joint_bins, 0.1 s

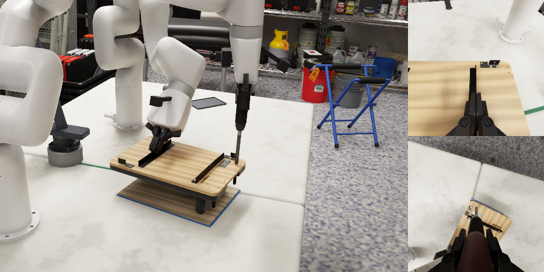R joints -89 -33 104 91 33 80 -3, 522 -23 279, 4 2 -100, 26 -97 -1, 33. L joints 26 -2 19 146 81 38 -125, 307 -41 125, -15 -69 -70, -98 20 1, 1. Camera 670 -1010 610, -22 89 -40, 96 26 5

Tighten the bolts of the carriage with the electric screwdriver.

128 128 128 128 128 128 128 0 128 128 128 128 128 128 128 0
